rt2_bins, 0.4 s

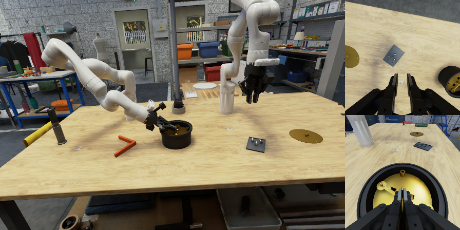R 406 -50 87, -16 81 -57, 98 18 -1, 2. L 491 304 249, 1 0 -100, 16 -99 0, 20. Camera 1205 -25 501, -92 -2 -40, 1 100 -7

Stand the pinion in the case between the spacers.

0 128 128 128 128 128 128 204 128 128 128 128 128 128 196
